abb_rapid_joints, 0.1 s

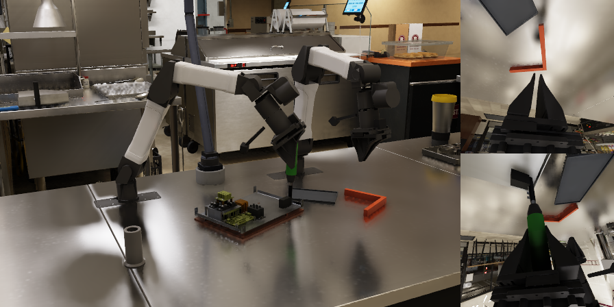R joints 55 26 74 42 91 -1, 350 112 899, 36 50 -79, -82 57 -2, 30. L joints -8 8 92 68 90 0, 372 341 892, 20 2 -98, -14 99 -1, 9. Camera 1538 -589 1307, -89 38 -26, 40 92 -2
T_ROB_R: MoveAbsJ [55.1,26.3,73.7,42.1,90.6,-0.8], vmax, fine, tool0;
T_ROB_R: g_MoveTo 30.4;
T_ROB_L: MoveAbsJ [-7.7,8.2,92.3,68.1,89.7,0.2], vmax, fine, tool0;
T_ROB_L: g_MoveTo 8.8;

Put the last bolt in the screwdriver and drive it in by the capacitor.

T_ROB_R: g_MoveTo 20.3;
T_ROB_L: g_MoveTo 9.2;
